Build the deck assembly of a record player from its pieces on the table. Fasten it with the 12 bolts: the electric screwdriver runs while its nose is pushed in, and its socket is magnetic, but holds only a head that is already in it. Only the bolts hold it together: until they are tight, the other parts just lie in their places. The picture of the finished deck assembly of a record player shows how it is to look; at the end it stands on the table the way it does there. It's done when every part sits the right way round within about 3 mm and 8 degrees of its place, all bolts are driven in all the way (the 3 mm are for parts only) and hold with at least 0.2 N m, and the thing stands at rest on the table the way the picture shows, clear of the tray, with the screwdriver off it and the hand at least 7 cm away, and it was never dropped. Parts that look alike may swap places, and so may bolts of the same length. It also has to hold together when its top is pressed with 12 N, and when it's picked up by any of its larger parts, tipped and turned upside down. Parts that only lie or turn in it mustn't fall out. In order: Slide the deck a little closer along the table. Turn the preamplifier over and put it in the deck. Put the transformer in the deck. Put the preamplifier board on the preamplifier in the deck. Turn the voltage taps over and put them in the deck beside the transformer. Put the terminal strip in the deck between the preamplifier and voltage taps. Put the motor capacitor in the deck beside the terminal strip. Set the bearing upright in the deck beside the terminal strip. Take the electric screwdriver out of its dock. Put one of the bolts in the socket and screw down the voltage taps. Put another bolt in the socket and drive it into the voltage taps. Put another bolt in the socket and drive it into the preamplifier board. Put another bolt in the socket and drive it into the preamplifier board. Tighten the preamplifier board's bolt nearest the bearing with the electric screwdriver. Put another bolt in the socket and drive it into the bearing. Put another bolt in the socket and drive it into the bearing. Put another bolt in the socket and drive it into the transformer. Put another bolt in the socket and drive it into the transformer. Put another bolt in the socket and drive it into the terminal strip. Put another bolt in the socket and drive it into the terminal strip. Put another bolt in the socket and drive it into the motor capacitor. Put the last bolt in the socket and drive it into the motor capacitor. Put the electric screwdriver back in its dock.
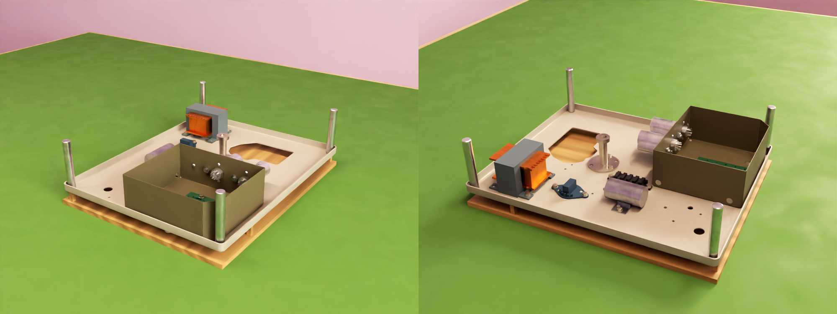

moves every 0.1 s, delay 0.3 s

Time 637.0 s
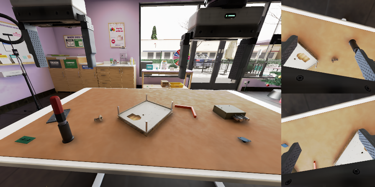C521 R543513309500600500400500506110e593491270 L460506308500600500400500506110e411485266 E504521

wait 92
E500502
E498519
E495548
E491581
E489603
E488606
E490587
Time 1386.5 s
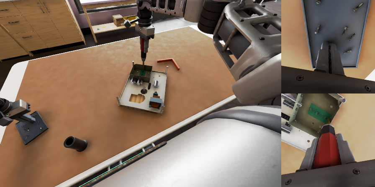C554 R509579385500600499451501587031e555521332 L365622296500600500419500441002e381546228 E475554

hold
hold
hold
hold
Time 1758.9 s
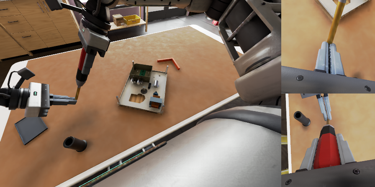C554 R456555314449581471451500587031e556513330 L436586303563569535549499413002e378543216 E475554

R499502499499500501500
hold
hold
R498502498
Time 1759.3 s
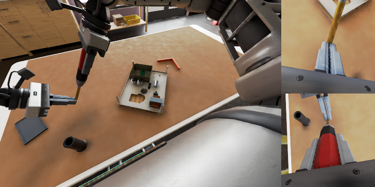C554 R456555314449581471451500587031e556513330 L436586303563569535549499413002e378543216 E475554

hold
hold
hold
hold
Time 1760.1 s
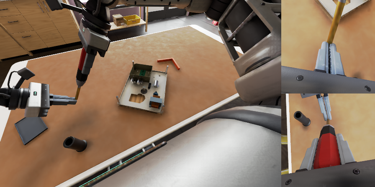C554 R456555314449581471450500587031e556513330 L436586303563569535549499413002e378543216 E475554

L503497501501500499515
L503498501501500499509
R499502498
R500499500
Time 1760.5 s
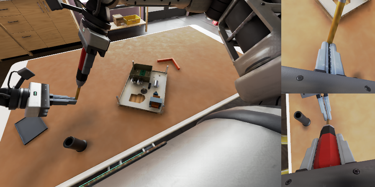C554 R456555314449581471451500587031e556513330 L437586303563569535549499413017e378543216 E475554

R504495502 L496497498498499499500
R510490504500500500500 L488492495495497499500
R520489508501500498500e516492497 L480493495487491497503
R532493514503501496500 L475501496476482494500
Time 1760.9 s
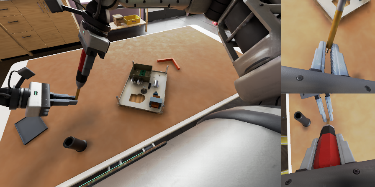C554 R457555314449581470450500587031e556513330 L436585303564569535550497413011e378543216 E475554

R541497518504500494500 L473509498467476493500
R547499520505500492500 L474511499463473492500
R550499521505500490500 L473511499462471493500
R553500523506500489500e530494490 L470512498462469495500
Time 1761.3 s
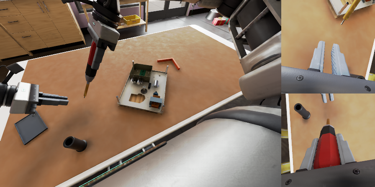C554 R471552320455585475451500587031e566511328 L425586301561575525569464438014e378541216 E475554

R554501525507500488500 L470511499464468499500
R553502525507500488500 L472511500467468501500
R552501525507500488500 L475510500471470503500
R553500525507500487500e522498489 L478509500475474505500e502492514
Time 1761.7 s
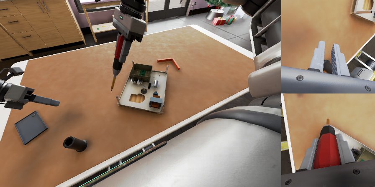C554 R493553330469594483451500587031e579509324 L413591301558581509581442501014e379539223 E475554

R553503524507500488500 L478508501477473506500
R552509524506500489500 L475509502475467508500
R548517522505500490500 L473511502474462510500
R543524520505500492500 L473511501476461511500
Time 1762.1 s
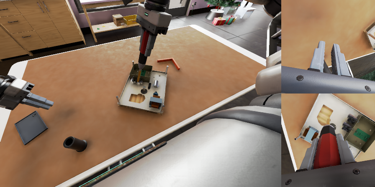C554 R513554339484598492451500587031e589509319 L404594301551586501576454547014e380537229 E475554

R534528515504500494500e516510491 L475511500480463511505
R523529508502500496500 L478509500485468511500
R512527504 L478509501487469511497
R504526502 L475509502487464512500
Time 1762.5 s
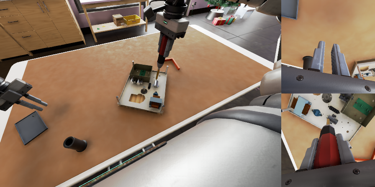C554 R531564347496600498451499587031e597514315 L393599302539592495540488591019e381535234 E475554

R501518501 L472510502488458513500
R500508500 L470511502491454513500
L469511502494453513500
L469511503496453513500
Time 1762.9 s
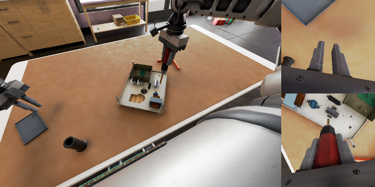C554 R534575348498600499451500587031e599518314 L383603303525597494488509599016e382534237 E475554

L472513503498455512500e500498502
R500498500500500499500 L476517502499459511500
L481519501500469509500
R499498500 L489522500500482506500
